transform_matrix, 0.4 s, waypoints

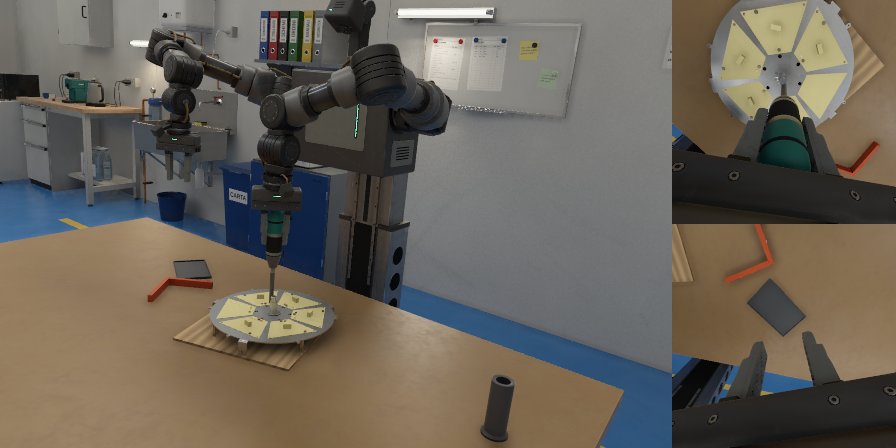R 441 -300 1047, 0 0 -100, 47 -88 0, 40. L 490 124 979, 1 0 -100, 71 -71 1, 36. Base. Camera 1362 953 1353, -77 -58 -26, -61 79 7
right matrix: 0.885 0.466 0.001 0.441 0.466 -0.885 -0.001 -0.300 0.001 0.002 -1.000 1.047; gripper: 0.040
left matrix: 0.709 0.706 0.006 0.490 0.706 -0.709 -0.002 0.124 0.003 0.006 -1.000 0.979; gripper: 0.036
base: 0.000 0.000 0.000

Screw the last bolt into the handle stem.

right matrix: 0.885 0.466 0.003 0.440 0.466 -0.885 -0.001 -0.300 0.002 0.002 -1.000 1.047
left matrix: 0.708 0.706 0.007 0.503 0.706 -0.708 0.000 0.155 0.005 0.005 -1.000 1.040; gripper: 0.000
